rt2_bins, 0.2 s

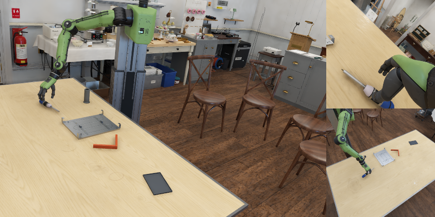R 179 -632 838, -3 -2 -100, 57 -82 0, 57, tips 15 13 124, 24 85 126, 6 86 126, -10 40 66. Base. Camera 2065 -723 1657, -82 41 -40, 38 91 15

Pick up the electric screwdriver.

0 113 127 121 134 125 115 191 128 130 126 128 124 128 128 123 127 128 128 128 128 128 128
